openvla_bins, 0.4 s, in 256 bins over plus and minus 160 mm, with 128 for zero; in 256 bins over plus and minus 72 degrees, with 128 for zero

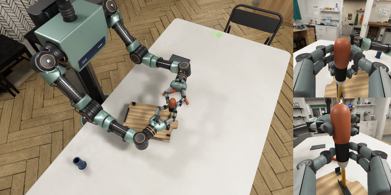R 128 60 1022, 66 -64 39, 75 54 -39, 23, tips 0 -20 145, 12 20 146, -12 20 146. L 132 25 985, -36 79 -50, -93 -29 22, 27, tips 0 22 145, 12 -22 146, -12 -22 146. Base. Camera 1088, -5 -56 -83

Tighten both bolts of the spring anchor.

128 126 124 128 128 128 15 128 128 128 128 128 128 128 128 128 128 126 125 128 128 128 25 128 128 128 128 128 128 128 128 128 128 128 128
